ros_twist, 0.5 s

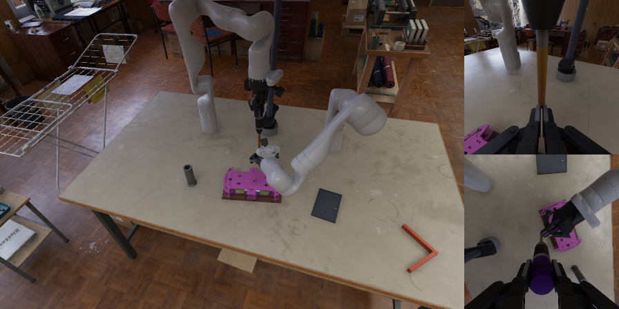R 304 27 1114, 0 0 -100, 98 -20 1, 31. L 323 37 900, -79 -45 -41, -50 87 0, 2. Camera 1136 250 1712, -66 -28 -69, -32 94 -8

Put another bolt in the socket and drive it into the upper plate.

right_twist: {linear: {x: 0.000, y: 0.000, z: -0.001}, angular: {x: 0.00, y: -0.01, z: -0.07}}
right_gripper: {position: 0.015}
left_twist: {linear: {x: 0.000, y: 0.000, z: 0.000}, angular: {x: 0.00, y: 0.00, z: 0.00}}
left_gripper: {position: 0.001}
